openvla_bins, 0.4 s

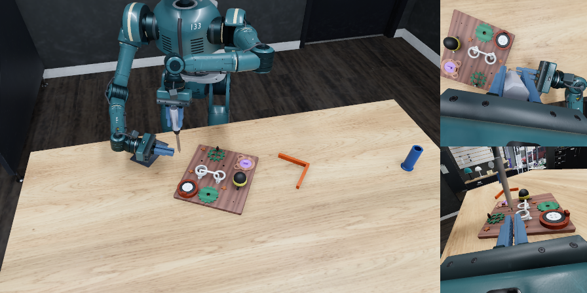R -191 21 1303, 98 19 -3, -16 71 -69, 5. L -158 -82 1177, -5 90 44, -99 -11 11, 28. Base. Camera 1044, -1 -70 -72

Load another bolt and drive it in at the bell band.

95 122 146 148 84 174 19 175 117 147 128 128 128 1 128 128 128
